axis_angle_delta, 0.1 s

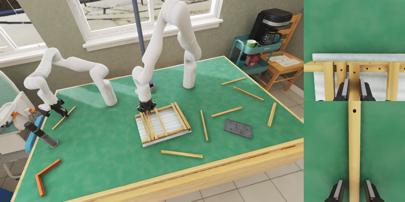R 114 -686 27, 0 0 -100, -56 -83 0, 33. L 309 -69 73, -4 -2 -100, -8 100 -1, 15. Camera 908 -95 795, -69 8 -72, 21 97 -10

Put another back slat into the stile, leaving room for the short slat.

right position: 0.0 0.0 0.0; gripper: 0.0
left position: 0.0 0.0 -0.1; rotation: -0.18 0.89 -0.42 0.2; gripper: 0.0
